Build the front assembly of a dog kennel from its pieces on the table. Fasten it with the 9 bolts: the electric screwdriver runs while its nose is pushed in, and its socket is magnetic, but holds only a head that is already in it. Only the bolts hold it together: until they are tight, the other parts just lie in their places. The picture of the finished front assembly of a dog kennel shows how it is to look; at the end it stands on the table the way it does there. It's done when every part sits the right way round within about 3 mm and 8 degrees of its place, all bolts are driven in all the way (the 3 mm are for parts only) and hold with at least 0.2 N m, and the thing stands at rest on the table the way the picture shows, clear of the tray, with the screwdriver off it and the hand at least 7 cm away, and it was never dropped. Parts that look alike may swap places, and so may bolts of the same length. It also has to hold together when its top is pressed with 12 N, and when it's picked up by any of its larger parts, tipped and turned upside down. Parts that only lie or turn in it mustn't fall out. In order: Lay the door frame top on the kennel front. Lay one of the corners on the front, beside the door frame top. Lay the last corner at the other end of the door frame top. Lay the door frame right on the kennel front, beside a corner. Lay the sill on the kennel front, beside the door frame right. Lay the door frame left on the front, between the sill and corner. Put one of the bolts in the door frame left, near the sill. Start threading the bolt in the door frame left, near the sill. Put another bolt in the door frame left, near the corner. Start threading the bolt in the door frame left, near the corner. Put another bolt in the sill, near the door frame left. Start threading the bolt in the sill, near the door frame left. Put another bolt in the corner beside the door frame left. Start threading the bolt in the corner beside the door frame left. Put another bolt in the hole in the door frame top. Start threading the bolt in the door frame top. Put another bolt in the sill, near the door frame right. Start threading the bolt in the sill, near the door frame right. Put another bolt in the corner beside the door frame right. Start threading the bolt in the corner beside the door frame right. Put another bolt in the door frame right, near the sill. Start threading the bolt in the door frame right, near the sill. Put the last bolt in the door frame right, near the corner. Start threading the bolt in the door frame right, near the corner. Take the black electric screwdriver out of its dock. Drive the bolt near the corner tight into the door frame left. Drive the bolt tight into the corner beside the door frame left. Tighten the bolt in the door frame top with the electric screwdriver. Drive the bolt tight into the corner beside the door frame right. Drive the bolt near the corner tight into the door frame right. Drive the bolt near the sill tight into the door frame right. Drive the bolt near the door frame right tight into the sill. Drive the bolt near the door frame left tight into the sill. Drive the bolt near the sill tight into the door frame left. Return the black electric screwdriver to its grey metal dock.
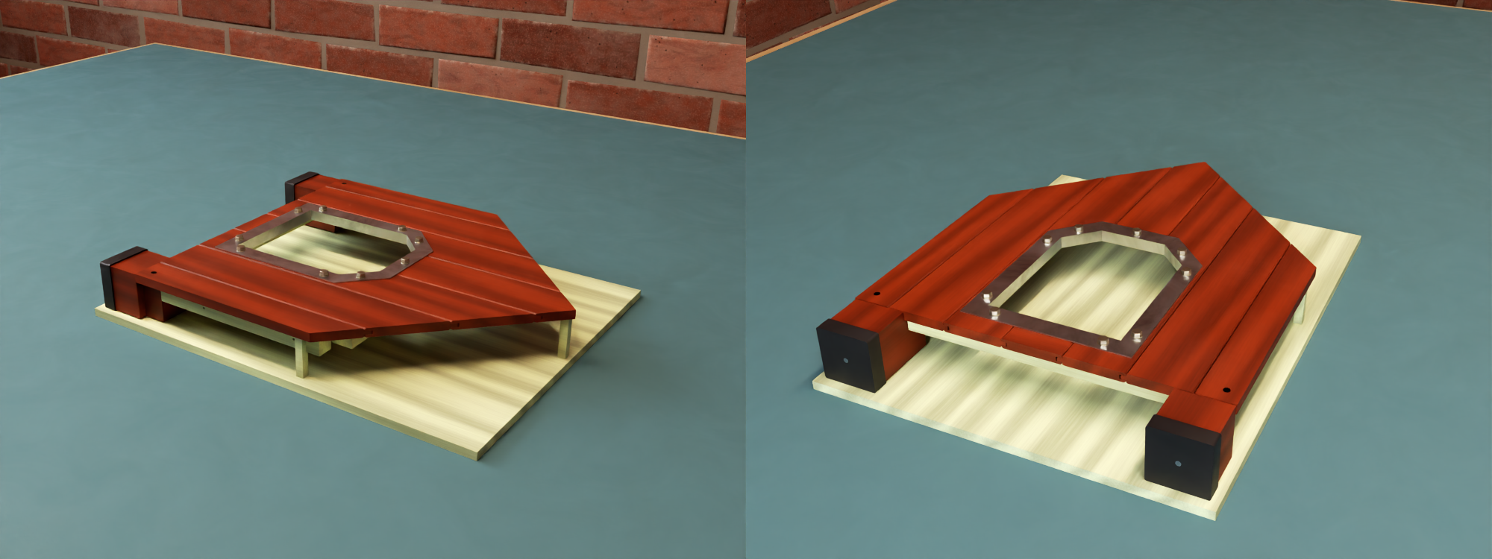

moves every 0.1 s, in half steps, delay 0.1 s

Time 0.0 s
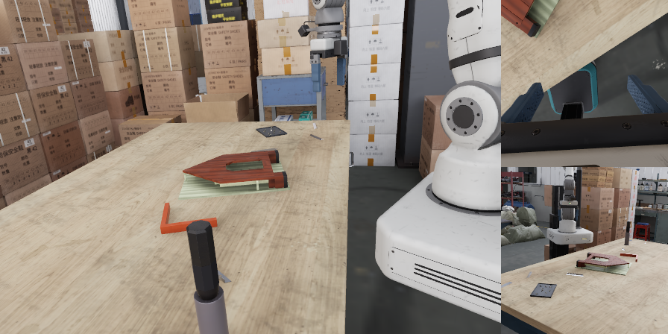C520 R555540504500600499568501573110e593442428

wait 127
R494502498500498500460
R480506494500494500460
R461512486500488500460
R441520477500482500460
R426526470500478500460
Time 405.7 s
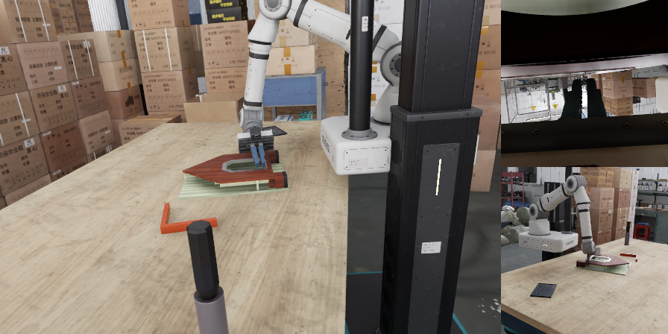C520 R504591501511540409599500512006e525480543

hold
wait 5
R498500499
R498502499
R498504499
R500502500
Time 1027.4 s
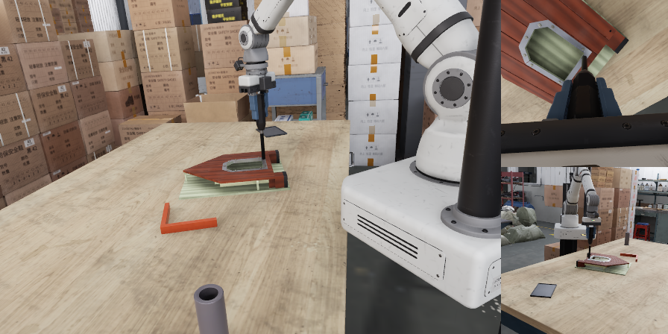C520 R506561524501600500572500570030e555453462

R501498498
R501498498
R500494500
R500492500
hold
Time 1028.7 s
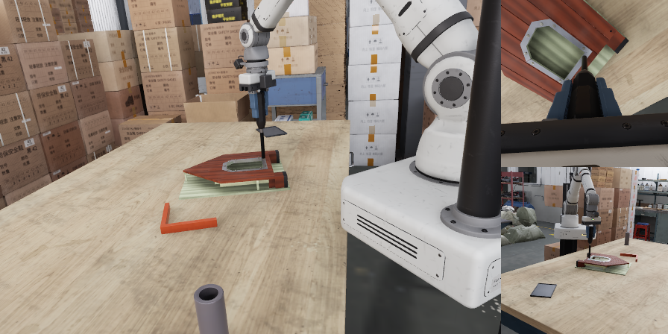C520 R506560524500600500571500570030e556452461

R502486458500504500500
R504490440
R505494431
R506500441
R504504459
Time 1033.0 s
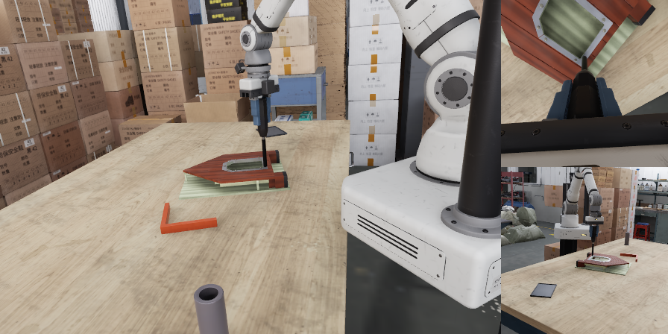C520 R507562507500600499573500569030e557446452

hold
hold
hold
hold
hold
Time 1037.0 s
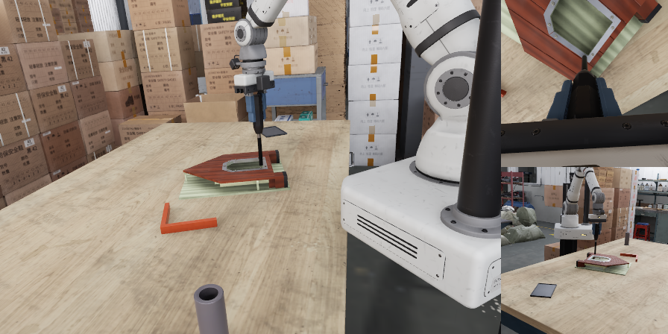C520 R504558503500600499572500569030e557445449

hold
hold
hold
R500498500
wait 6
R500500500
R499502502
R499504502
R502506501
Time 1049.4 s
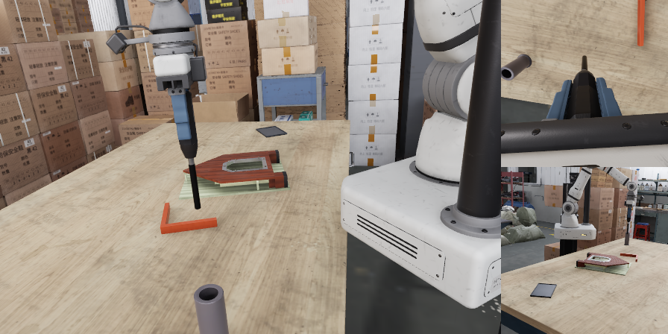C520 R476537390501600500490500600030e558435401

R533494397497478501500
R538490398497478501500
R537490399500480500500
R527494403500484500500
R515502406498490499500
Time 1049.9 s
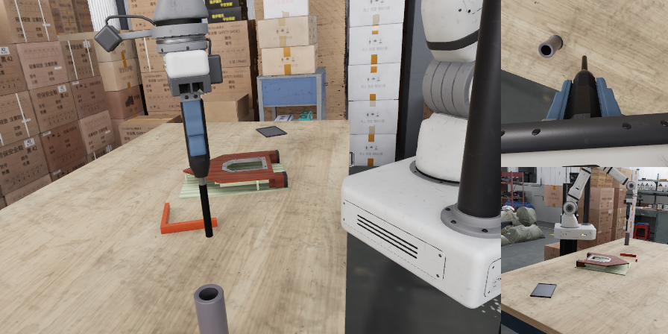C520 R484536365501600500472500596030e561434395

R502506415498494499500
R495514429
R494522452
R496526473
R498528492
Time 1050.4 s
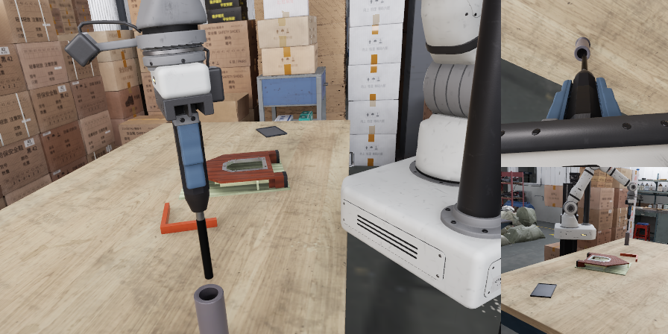C520 R486539345501600500467501594030e557438386

R500536500
R500546500
R500554500
R499562502
R498564503
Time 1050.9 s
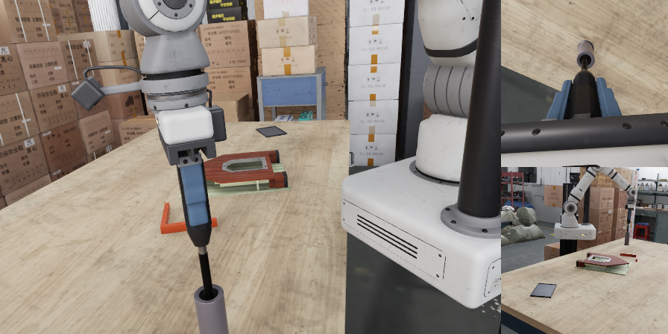C520 R485550343501600499467501594030e552441383

R501562503
R502554501
R502542501
R500532500
R500522500
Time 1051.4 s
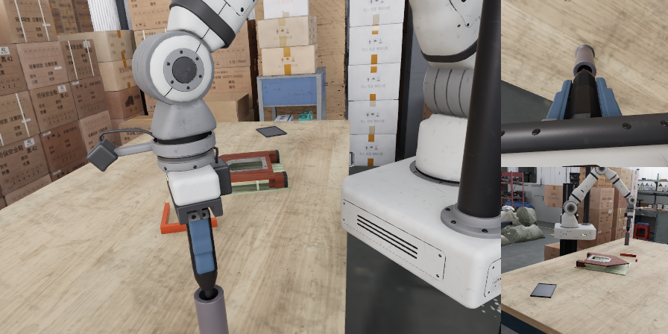C520 R485566344501600500467501594030e546446379

R501516498
R501508498
R500504500
hold
hold
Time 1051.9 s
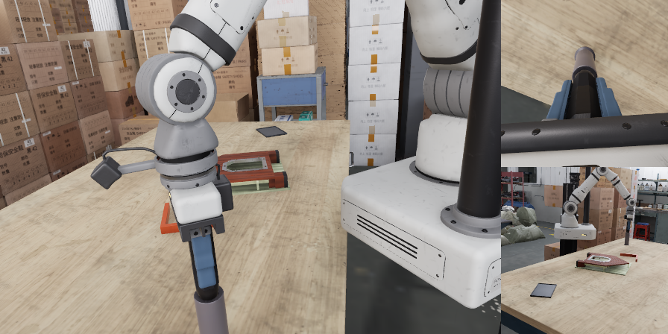C520 R485570344501600500467501595030e544448378

hold
hold
hold
R501500498500500500518
hold
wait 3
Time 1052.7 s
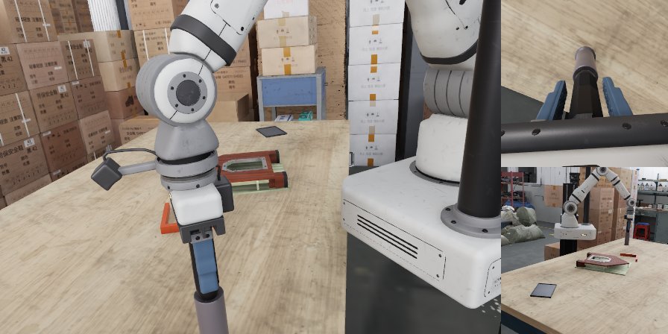C520 R485570343501600500467501594048e544448377

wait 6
R500488500
R500472500
R500448500
R500426500
R500416500
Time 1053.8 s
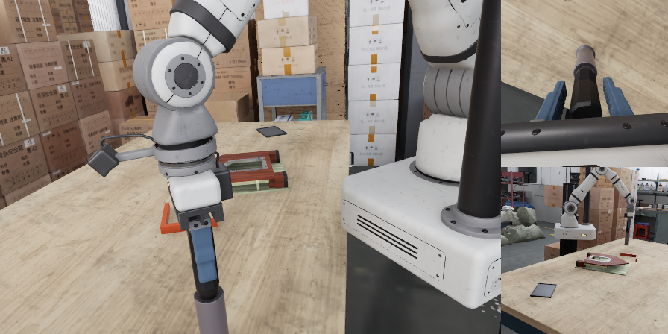C520 R485564343501600500467501594048e546446379

R503416499
R503428499
R502442501
R499464502
hold
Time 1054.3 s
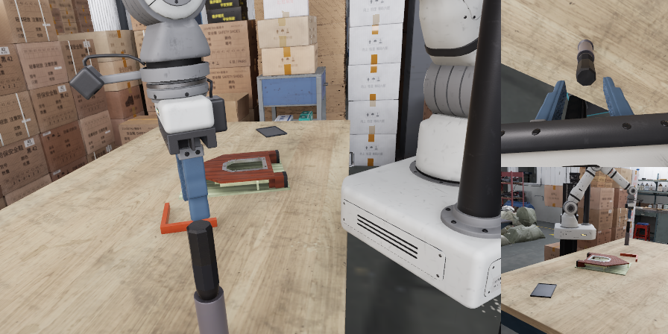C520 R486544343501600500467501594048e555440384

R500498500
hold
hold
hold
hold
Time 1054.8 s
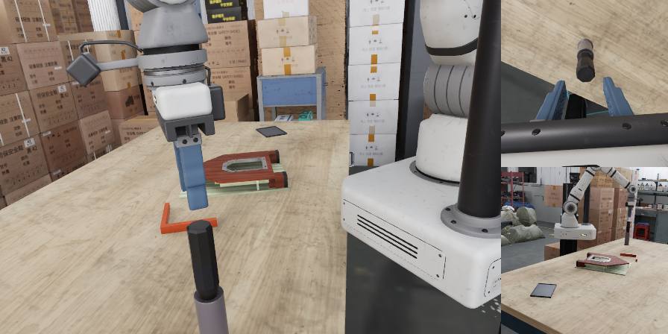C520 R486543343501600500467501594048e556439384

hold
hold
hold
hold
hold
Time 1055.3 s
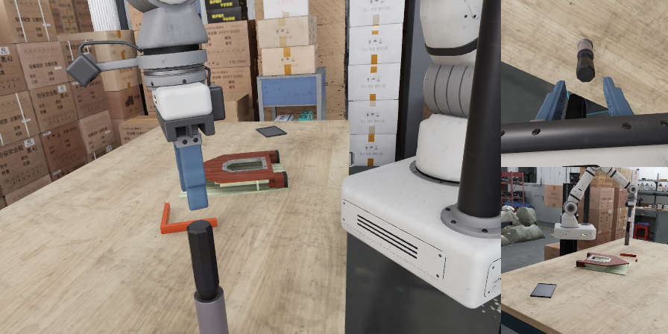C520 R486543343501600500467501594048e556439384

done
